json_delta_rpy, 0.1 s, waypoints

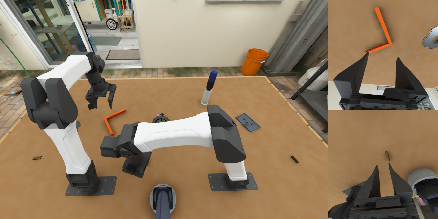R 155 81 828, 4 4 -100, -33 -94 -5, 28. L 397 298 889, 8 1 -100, 6 100 1, 75. Camera -82 -2 1403, 66 -2 -75, -3 -100 0

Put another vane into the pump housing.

{"right": {"position": {"x": -1.7, "y": -10.2, "z": -13.7}, "rotation": {"roll": -1.7, "pitch": 2.1, "yaw": 6.6}}, "left": {"position": {"x": 0.0, "y": -0.2, "z": 0.0}}}
